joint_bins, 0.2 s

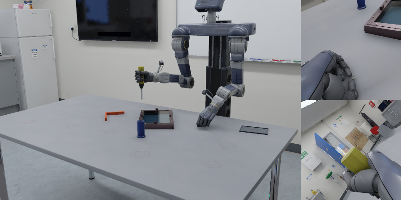R joints 4 -13 -3 114 95 20 -15, 511 -263 281, 96 27 6, 26 -95 16, 0, tips 36 65 102, 19 35 71, 5 34 71, -9 29 68, -21 29 65. L joints 18 -7 -13 100 23 -60 -7, 431 137 -3, -3 -34 -94, -100 5 2, 1, tips 18 -35 106, 18 -60 108, 6 -43 74, -10 -40 66, -21 -39 59. Torso joints 586. Base. Camera 1998 937 602, -78 -58 -24, -59 81 -2

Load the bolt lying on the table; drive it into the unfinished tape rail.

128 128 128 128 128 128 128 0 128 128 128 128 128 128 128 128 128 128 128 128 128 128 128 128 128 128 127 128 130 128 3 128 128 128 128 128 128 128 128 128 128 128 128 128 128 128 128 128 128 128
